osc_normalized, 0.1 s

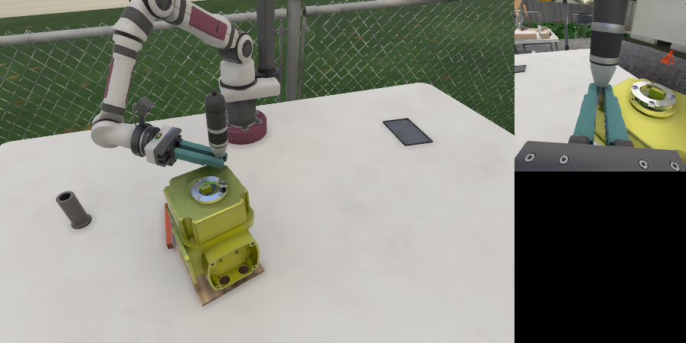R 409 -111 207, 45 88 -15, 88 -46 -4, 10. Camera 866 -125 561, -74 15 -65, 22 97 -4

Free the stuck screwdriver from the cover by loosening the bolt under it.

[0.000, 0.000, 0.000, 0.000, 0.000, 0.000, 1.00]
